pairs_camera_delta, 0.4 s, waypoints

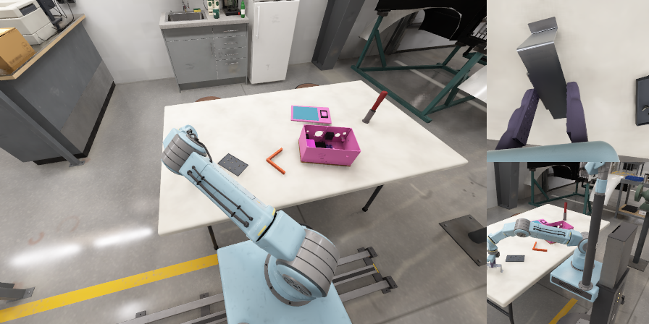R -253 4 953, 0 62 78, 72 -54 43, 36. Base. Camera 1563, 0 -63 -78

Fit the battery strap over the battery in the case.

position x=+10 y=-27 z=-30 rotation rx=+0.1 ry=-1.5 rz=-2.0 grip=-36 | base forward=+0 left=+0 turn_left=+0.0
